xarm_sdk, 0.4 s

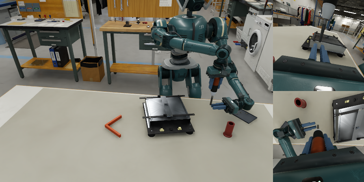R 548 0 255, -7 0 -100, 0 -100 0, 34. L 553 25 116, 0 -100 0, -100 0 -1, 12. Base. Camera 1438 -528 822, -84 9 -53, 11 99 -2
right.set_servo_cartesian([548.2, 0.0, 254.9, -179.9, 4.1, -0.2])
right.set_gripper_position(266)
left.set_servo_cartesian([553.5, 25.0, 116.4, -66.8, -89.7, 156.7])
left.set_gripper_position(90)
base.move(0.0, 0.0, 0.0)

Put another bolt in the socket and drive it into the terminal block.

right.set_servo_cartesian([548.0, 0.0, 256.1, -179.9, 4.1, -0.2])
right.set_gripper_position(0)
left.set_servo_cartesian([553.1, 25.2, 116.6, -67.4, -89.7, 157.4])
